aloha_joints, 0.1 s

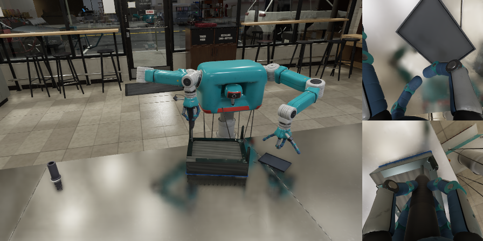R joints 79 91 -62 128 107 -89 -49, 353 -330 231, 0 3 -100, -25 97 3, 25, tips 0 -19 122, 18 0 122, 0 19 122, -19 0 122. L joints 82 40 -81 88 -93 79 11, 496 133 72, 0 0 -100, 59 -80 0, 7, tips 0 10 112, 96 0 108, 0 -11 111, -96 0 109. Torso joints 390. Base. Camera 1484 -544 793, -89 12 -45, 15 99 -3
[1.428, 0.690, -1.407, 1.530, -1.616, 1.379, 0.189, 0.06, 0.000, 0.010, 0.112, 0.096, 0.000, 0.108, 0.000, -0.011, 0.111, -0.096, 0.000, 0.109, 1.377, 1.583, -1.077, 2.226, 1.867, -1.551, -0.850, 0.20, 0.000, -0.019, 0.122, 0.018, 0.000, 0.122, 0.000, 0.019, 0.122, -0.019, 0.000, 0.122, 0.390, 0.000, 0.000, 0.000]

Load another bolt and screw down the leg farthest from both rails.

[1.428, 0.689, -1.407, 1.529, -1.616, 1.379, 0.189, 0.06, 0.000, 0.010, 0.112, 0.096, 0.000, 0.108, 0.000, -0.011, 0.111, -0.096, 0.000, 0.108, 1.372, 1.583, -1.078, 2.229, 1.861, -1.546, -0.848, 0.08, 0.000, 0.006, 0.107, -0.016, -0.002, 0.097, 0.001, -0.015, 0.096, 0.016, -0.002, 0.097, 0.391, 0.000, 0.000, 0.000]
